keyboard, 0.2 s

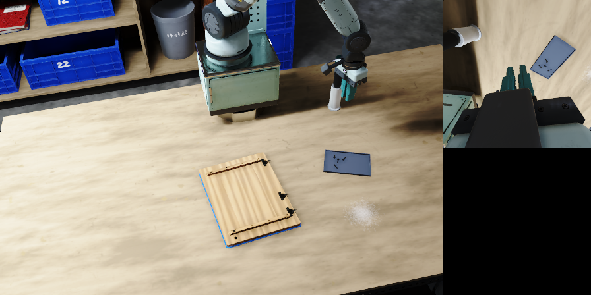R 342 991 1188, 3 100 3, 48 2 -88, 11. Camera 1173, -5 71 70, 100 6 0

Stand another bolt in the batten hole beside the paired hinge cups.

> f33 s29 q8 l1
